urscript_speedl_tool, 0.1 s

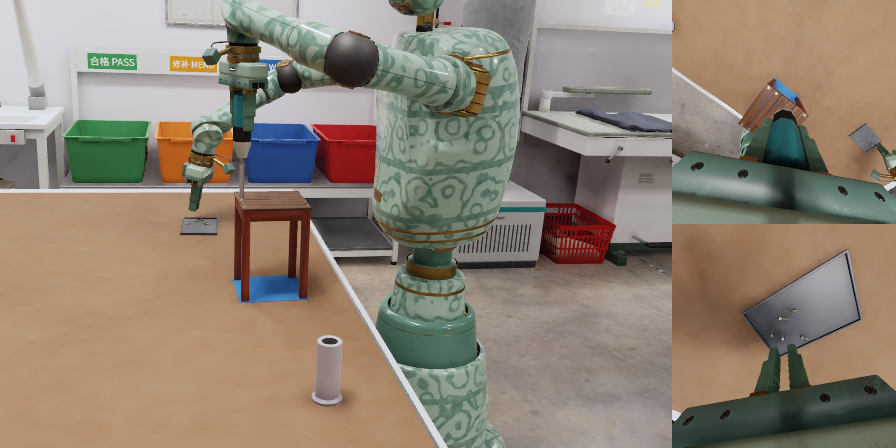R -365 539 1940, -17 98 3, -13 0 -99, 12. L -175 228 1448, 0 100 0, -63 0 78, 34. Base. Camera 588, 1 28 96, 100 -5 0

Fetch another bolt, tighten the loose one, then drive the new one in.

speedl(in_tool([0.000, 0.000, 0.000, 0.00, 0.00, 0.00]), a=5) # right
rq_move(227) # right
speedl(in_tool([0.000, 0.000, 0.000, 0.00, 0.00, 0.00]), a=5) # left
rq_move(255) # left
set_base([0.000, 0.000, 0.00])
